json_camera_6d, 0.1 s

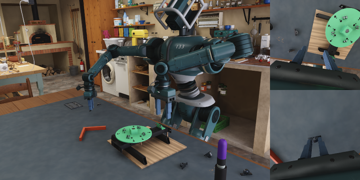R -295 118 1533, 5 96 27, 12 -28 95, 21. L 125 106 1006, 5 96 27, -58 -19 79, 55. Base. Camera 584, -5 -96 -28
{"right": {"position": [-0.295, 0.118, 1.533], "rotation": [-0.992, 0.012, 0.128, 0.120, -0.276, 0.954], "gripper": 0.021}, "left": {"position": [0.125, 0.106, 1.006], "rotation": [-0.814, 0.197, -0.547, -0.579, -0.192, 0.792], "gripper": 0.055}, "base": [0.000, 0.000, 0.000]}

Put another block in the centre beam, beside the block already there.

{"right": {"position": [-0.295, 0.117, 1.532], "rotation": [-0.992, 0.011, 0.127, 0.119, -0.277, 0.954], "gripper": 0.000}, "left": {"position": [0.126, 0.106, 1.005], "rotation": [-0.813, 0.196, -0.548, -0.580, -0.195, 0.791], "gripper": 0.055}, "base": [0.000, 0.029, 0.000]}
